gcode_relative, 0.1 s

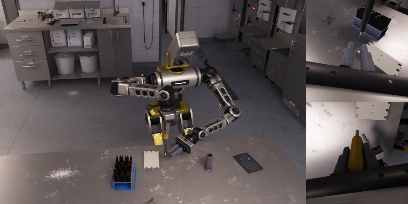R 470 -212 1025, 0 0 -100, -100 -2 0, 30. L 459 -171 848, 33 -91 -23, -94 -35 1, 15. Base. Camera 1615 -610 1864, -84 24 -49, 28 96 0

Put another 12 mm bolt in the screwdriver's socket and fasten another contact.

T1 G91 G1 X-3.3 Y-19.5 Z2.7 A0.0 B0.0 C0.0 S0.0
T2 G91 G1 X-8.3 Y19.7 Z-1.3 A2.5 B4.3 C1.3 S18.4
